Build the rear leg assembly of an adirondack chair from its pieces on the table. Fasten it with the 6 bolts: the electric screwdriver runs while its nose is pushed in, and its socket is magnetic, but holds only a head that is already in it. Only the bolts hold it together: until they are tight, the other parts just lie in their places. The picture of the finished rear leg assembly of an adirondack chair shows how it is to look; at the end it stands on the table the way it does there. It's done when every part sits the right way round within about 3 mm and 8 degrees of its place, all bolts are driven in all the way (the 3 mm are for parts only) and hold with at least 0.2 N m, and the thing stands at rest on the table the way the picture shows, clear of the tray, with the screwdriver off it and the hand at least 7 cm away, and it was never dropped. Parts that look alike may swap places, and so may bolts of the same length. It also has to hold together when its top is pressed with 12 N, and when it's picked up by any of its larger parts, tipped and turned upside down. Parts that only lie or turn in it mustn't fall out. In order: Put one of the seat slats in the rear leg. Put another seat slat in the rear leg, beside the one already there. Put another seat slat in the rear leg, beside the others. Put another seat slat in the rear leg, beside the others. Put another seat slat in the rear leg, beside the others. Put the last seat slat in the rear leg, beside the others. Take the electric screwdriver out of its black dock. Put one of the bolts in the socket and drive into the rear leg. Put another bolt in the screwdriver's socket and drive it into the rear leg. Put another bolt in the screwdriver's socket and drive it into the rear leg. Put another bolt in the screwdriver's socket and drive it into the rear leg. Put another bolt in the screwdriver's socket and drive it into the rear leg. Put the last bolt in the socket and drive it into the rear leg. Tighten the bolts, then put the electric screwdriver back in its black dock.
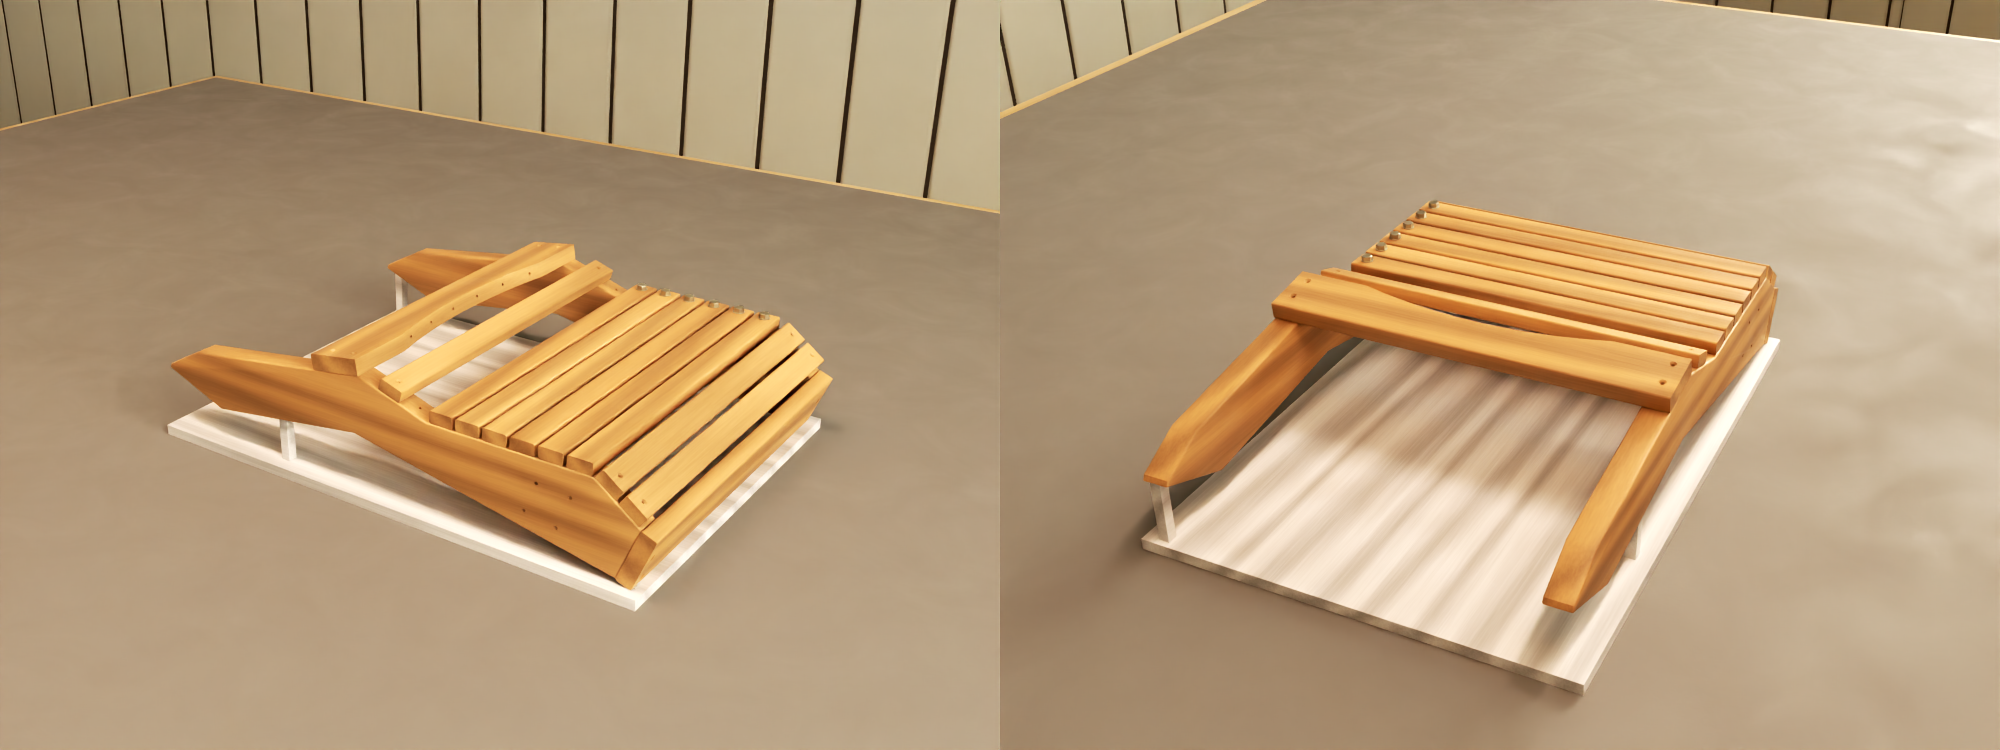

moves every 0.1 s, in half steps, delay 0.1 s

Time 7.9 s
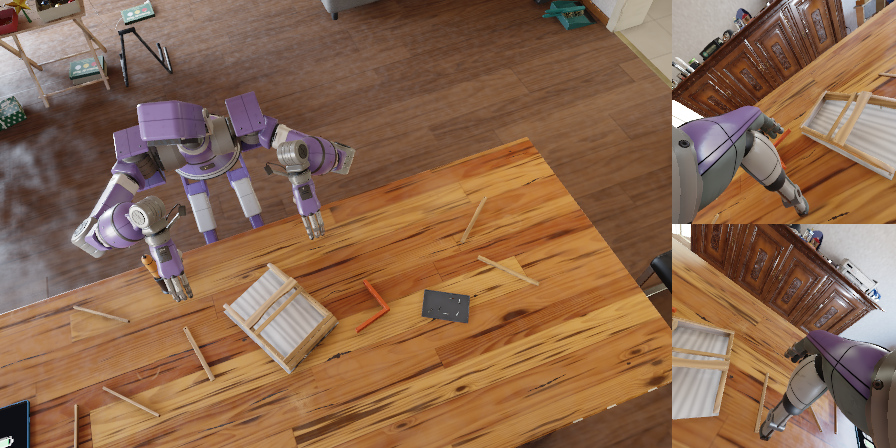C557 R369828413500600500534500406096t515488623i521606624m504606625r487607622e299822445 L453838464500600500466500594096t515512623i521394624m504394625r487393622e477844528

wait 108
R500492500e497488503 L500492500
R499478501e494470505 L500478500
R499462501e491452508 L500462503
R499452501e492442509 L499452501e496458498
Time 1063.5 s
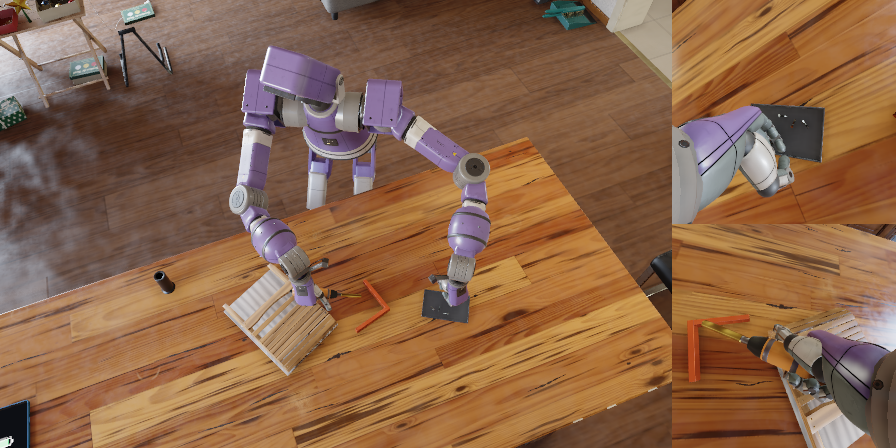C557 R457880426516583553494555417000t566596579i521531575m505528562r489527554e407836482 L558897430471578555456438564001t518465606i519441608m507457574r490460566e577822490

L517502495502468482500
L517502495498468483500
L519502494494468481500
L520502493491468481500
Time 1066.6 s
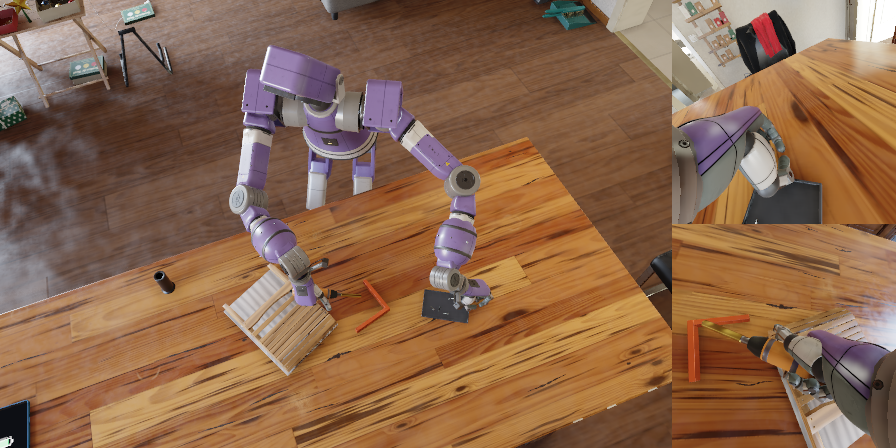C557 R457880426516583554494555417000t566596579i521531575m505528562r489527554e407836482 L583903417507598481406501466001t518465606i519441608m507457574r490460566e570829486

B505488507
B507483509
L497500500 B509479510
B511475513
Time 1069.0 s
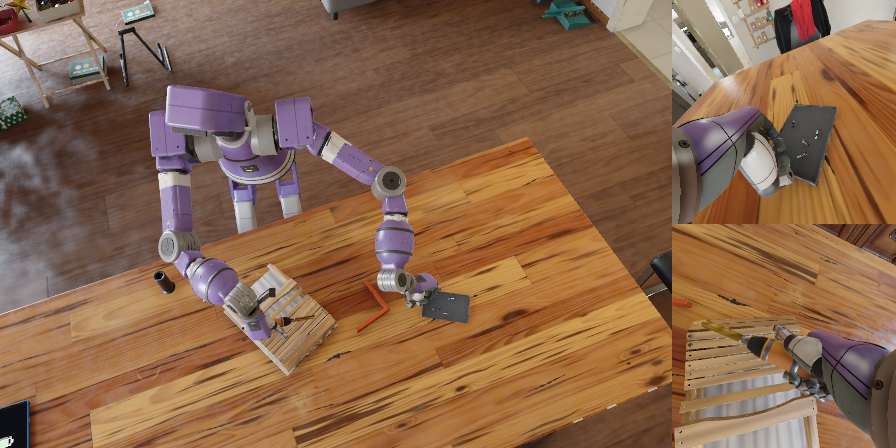C557 R420881401502583556515555418000t566596579i521531575m505528562r489527554e359836443 L545903424512598484418501443001t518465606i519441608m507457574r490460566e516829488

hold
hold
R500498500
hold
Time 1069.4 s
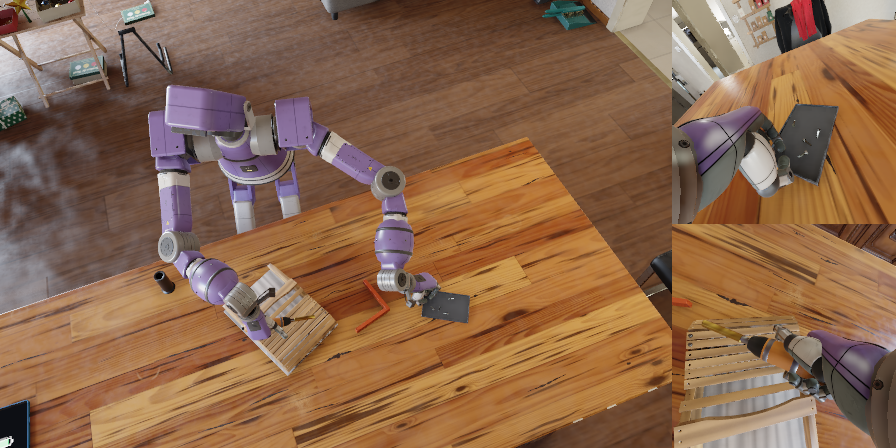C557 R420880401502583556515555418000t566596579i521531575m505528562r489527554e358836443 L545903425512598484418501443001t518465606i519441608m507457574r490460566e515829488

hold
hold
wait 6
Le497512505
Le495524510
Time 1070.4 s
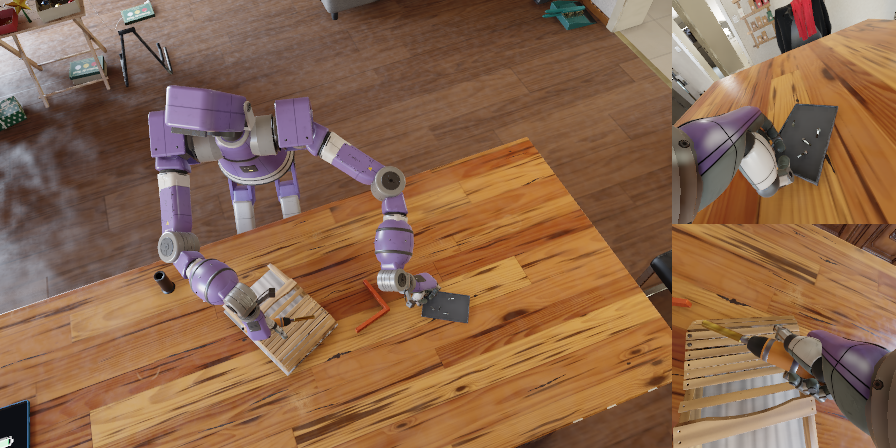C557 R420880401502583556515555418000t566596579i521531575m505528562r489527554e358836443 L545903425512598484418501443001t518465606i519441608m507457574r490460566e515829488

Le492530509
Le492530509
Le490530509
Le487532509
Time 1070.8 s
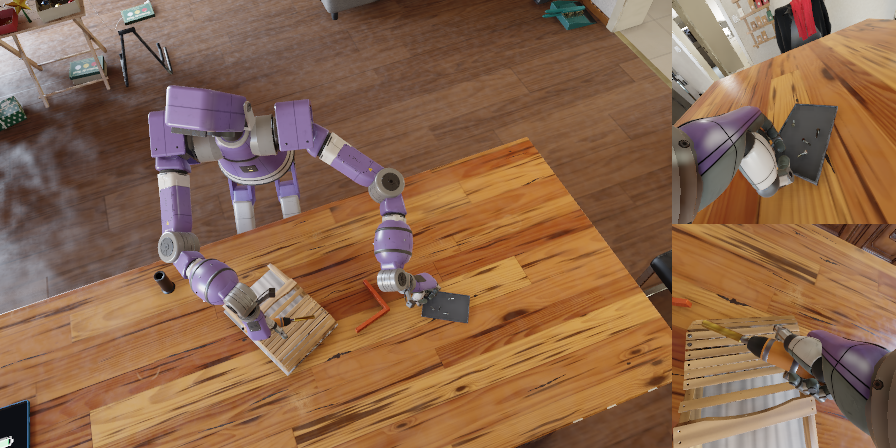C557 R420881401502583556515555418000t566596579i521531575m505528562r489527554e358836443 L545903425512598484418501443001t518465606i519441608m507457574r490460566e514836490

Le485530508
Le488524505
hold
hold
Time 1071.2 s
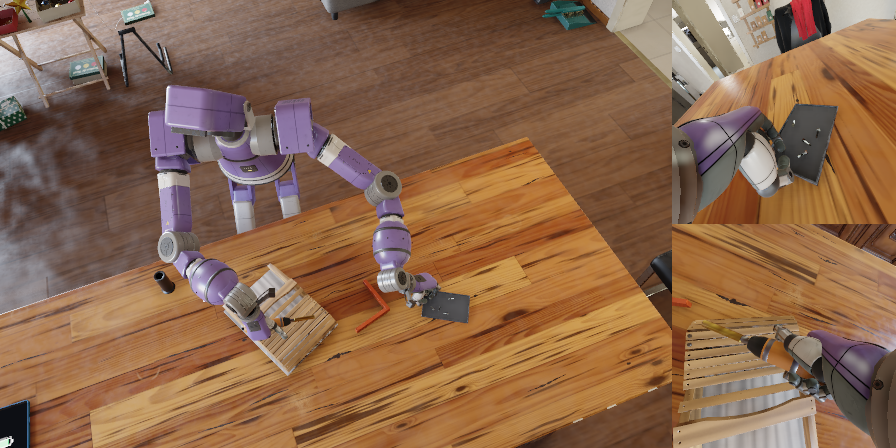C557 R420881401502583556515555418000t566596579i521531575m505528562r489527554e358836443 L545903425512598484418500443001t518465606i519441608m507457574r490460566e511840491

hold
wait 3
R501498499 L501500501
R503496500 L503498503499498501500
R503496500
